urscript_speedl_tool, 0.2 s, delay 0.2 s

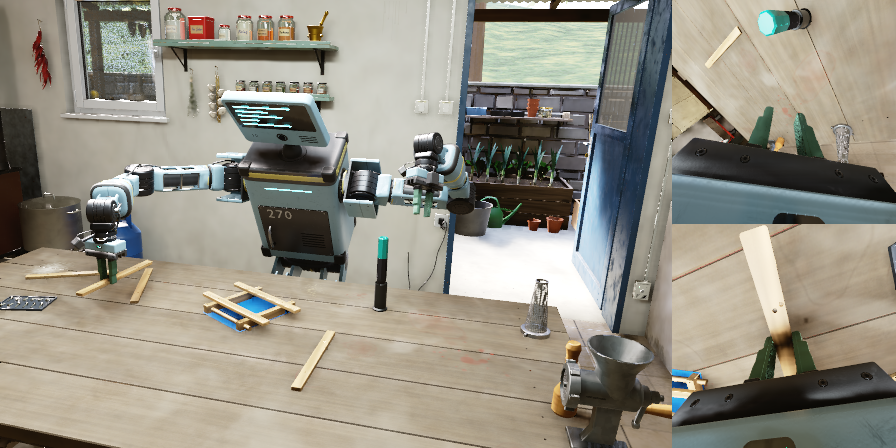R -663 585 1464, 0 100 0, -94 0 33, 24. L 265 364 1507, -9 91 -41, 84 29 46, 30. Base. Camera 691, 1 26 97, 100 -3 0

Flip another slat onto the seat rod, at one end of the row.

speedl(in_tool([0.000, 0.000, 0.000, 0.00, 0.00, 0.00]), a=5) # right
rq_move(255) # right
speedl(in_tool([0.000, 0.000, 0.000, 0.00, 0.00, 0.00]), a=5) # left
rq_move(185) # left
set_base([-0.031, -0.174, 0.00])
